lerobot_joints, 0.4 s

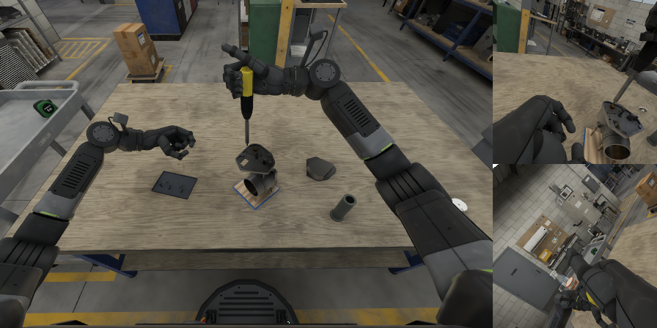R joints 60 22 -43 82 122 -54 33, 489 50 1183, -58 82 -2, 82 58 -3, 0, tips 65 95 80, 22 47 76, 5 47 76, -12 46 76, -30 50 76. L joints 31 41 -22 89 99 -64 11, 490 168 962, -28 -78 -55, -94 34 0, 6, tips 18 -32 107, 18 -63 107, 6 -43 74, -10 -40 66, -22 -39 59. Torso joints 325. Base. Head 0 50. Camera 80 1 1410, 63 0 -78, 0 -100 0
{"right_j1.pos": 60.2, "right_j2.pos": 22.5, "right_j3.pos": -43.1, "right_j4.pos": 82.3, "right_j5.pos": 121.6, "right_j6.pos": -54.1, "right_j7.pos": 33.5, "right_grip.pos": 0, "right_thumb_x.pos": 65.0, "right_thumb_y.pos": 95.4, "right_thumb_z.pos": 79.6, "right_index_x.pos": 22.0, "right_index_y.pos": 47.4, "right_index_z.pos": 75.5, "right_middle_x.pos": 4.8, "right_middle_y.pos": 46.8, "right_middle_z.pos": 76.0, "right_ring_x.pos": -11.8, "right_ring_y.pos": 46.0, "right_ring_z.pos": 76.3, "right_little_x.pos": -29.6, "right_little_y.pos": 49.8, "right_little_z.pos": 76.5, "left_j1.pos": 31.5, "left_j2.pos": 41.0, "left_j3.pos": -21.9, "left_j4.pos": 89.1, "left_j5.pos": 98.6, "left_j6.pos": -64.4, "left_j7.pos": 10.8, "left_grip.pos": 7, "left_thumb_x.pos": 18.2, "left_thumb_y.pos": -31.6, "left_thumb_z.pos": 106.8, "left_index_x.pos": 18.2, "left_index_y.pos": -62.7, "left_index_z.pos": 107.4, "left_middle_x.pos": 6.3, "left_middle_y.pos": -43.5, "left_middle_z.pos": 73.8, "left_ring_x.pos": -10.1, "left_ring_y.pos": -40.5, "left_ring_z.pos": 65.8, "left_little_x.pos": -21.5, "left_little_y.pos": -39.4, "left_little_z.pos": 59.3, "t1.pos": 324.8, "forward.pos": 0.0, "left.pos": 0.0, "turn_left.pos": 0.0, "pan.pos": 0.0, "tilt.pos": 49.9}

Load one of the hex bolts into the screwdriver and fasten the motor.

{"right_j1.pos": 58.1, "right_j2.pos": 22.3, "right_j3.pos": -42.9, "right_j4.pos": 81.7, "right_j5.pos": 121.4, "right_j6.pos": -54.7, "right_j7.pos": 30.9, "right_grip.pos": 0, "right_thumb_x.pos": 64.4, "right_thumb_y.pos": 95.5, "right_thumb_z.pos": 80.2, "right_index_x.pos": 22.0, "right_index_y.pos": 47.1, "right_index_z.pos": 72.2, "right_middle_x.pos": 4.9, "right_middle_y.pos": 47.5, "right_middle_z.pos": 72.5, "right_ring_x.pos": -11.8, "right_ring_y.pos": 45.7, "right_ring_z.pos": 73.7, "right_little_x.pos": -29.4, "right_little_y.pos": 49.5, "right_little_z.pos": 75.6, "left_j1.pos": 31.7, "left_j2.pos": 41.0, "left_j3.pos": -22.0, "left_j4.pos": 89.0, "left_j5.pos": 98.5, "left_j6.pos": -64.7, "left_j7.pos": 10.7, "left_grip.pos": 7, "left_thumb_x.pos": 18.1, "left_thumb_y.pos": -31.7, "left_thumb_z.pos": 107.2, "left_index_x.pos": 18.2, "left_index_y.pos": -62.1, "left_index_z.pos": 107.3, "left_middle_x.pos": 6.3, "left_middle_y.pos": -43.6, "left_middle_z.pos": 73.7, "left_ring_x.pos": -10.2, "left_ring_y.pos": -40.6, "left_ring_z.pos": 65.7, "left_little_x.pos": -20.9, "left_little_y.pos": -39.3, "left_little_z.pos": 58.6, "t1.pos": 324.8, "forward.pos": 0.0, "left.pos": 0.0, "turn_left.pos": 0.0, "pan.pos": 0.0, "tilt.pos": 49.9}
